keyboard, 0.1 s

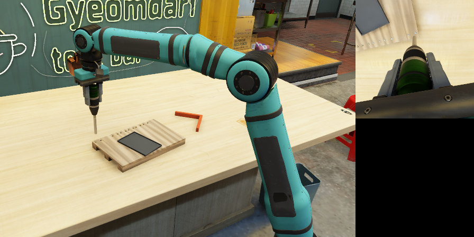R -271 519 1074, 0 100 1, -73 0 -69, 38. Base. Camera 725, 3 47 88, 100 -7 0

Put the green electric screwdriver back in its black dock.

> d16 r7 w4 x16
